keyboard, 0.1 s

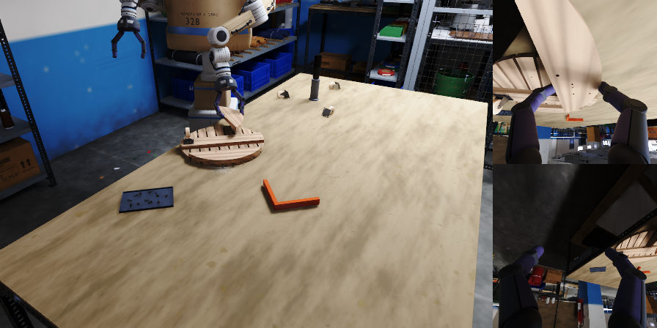R -485 343 1459, -3 91 -42, 100 1 -6, 99, tips 0 -59 146, 0 57 147. L -63 540 1299, 19 87 -46, 92 1 40, 64, tips 0 44 146, 0 -37 146. Base. Camera 606, 0 51 86, 100 0 0

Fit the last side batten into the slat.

L> x15 B 3 -9 0.8
